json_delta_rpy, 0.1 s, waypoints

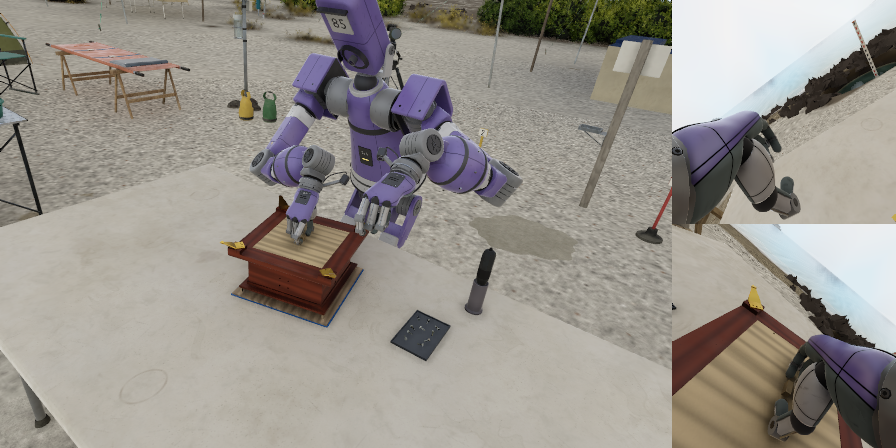R 459 96 136, 4 1 -100, 96 28 4, 21, tips 16 21 106, 17 70 108, 6 44 73, -10 41 65. L 588 369 322, 35 2 -94, -94 -7 -35, 24, tips 16 -19 107, 17 -74 108, 6 -44 74, -10 -40 66. Base. Camera 1232 751 763, -71 -51 -49, -61 79 7

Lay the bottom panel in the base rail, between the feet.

{"right": {"position": {"x": -0.1, "y": 0.2, "z": 25.1}, "rotation": {"roll": 0.0, "pitch": -0.1, "yaw": 0.0}, "grip": 0.19, "thumb": {"thumb_x": 0.0, "thumb_y": 2.7, "thumb_z": 0.3}, "index": {"index_x": 0.0, "index_y": -0.1, "index_z": 0.0}, "middle": {"middle_x": 0.0, "middle_y": -0.1, "middle_z": 0.6}, "ring": {"ring_x": 0.0, "ring_y": -0.1, "ring_z": 1.2}}, "left": {"position": {"x": -0.2, "y": -0.5, "z": -0.7}, "rotation": {"roll": -0.2, "pitch": -0.1, "yaw": -0.2}, "grip": 0.26, "thumb": {"thumb_x": 0.1, "thumb_y": -0.1, "thumb_z": 0.0}, "index": {"index_x": 0.0, "index_y": 1.2, "index_z": 0.3}, "middle": {"middle_x": 0.0, "middle_y": -0.1, "middle_z": -0.4}, "ring": {"ring_x": 0.0, "ring_y": -0.2, "ring_z": -0.4}}, "base": {"forward": 0.1, "left": 0.4, "turn_left": 0.0}}
